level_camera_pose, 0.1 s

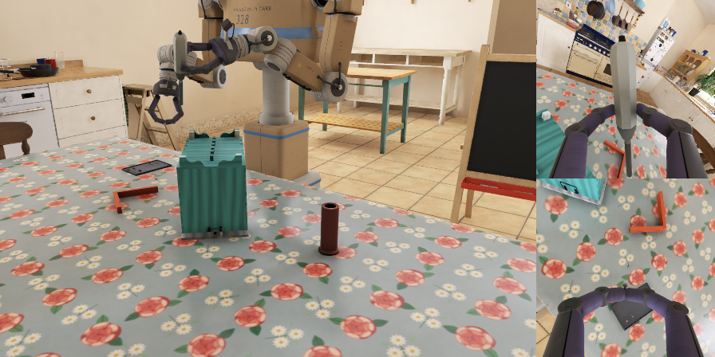R -350 319 1451, -10 94 -34, -95 -18 -24, 0, tips 0 -8 129, 0 6 130. L -216 93 1147, -84 21 -50, -52 -54 66, 23, tips 0 20 145, 0 -19 146. Base. Camera 494, 0 33 94, 100 1 0
R413580613490594466405482476000t500500500i500500500 L446523537416521450448446566023t500500500i500500500 B500500500

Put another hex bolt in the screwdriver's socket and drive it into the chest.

R418575601488588455405477481000t500504498i500493496 L447524536417524449446440560008t500475489i500540476
